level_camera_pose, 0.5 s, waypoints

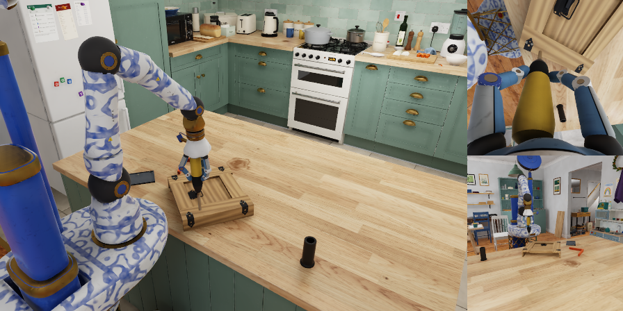R -116 647 1012, 5 100 3, 96 -6 27, 27, tips 0 -36 146, 12 6 145, -14 5 146. Base. Camera 868, 0 49 87, 100 0 0
R471662503505600503596494527027t500500500i500500500m500500500 B500500500

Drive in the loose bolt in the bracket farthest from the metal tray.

R461661498504600502596496527013t500536484i478477478m525473475
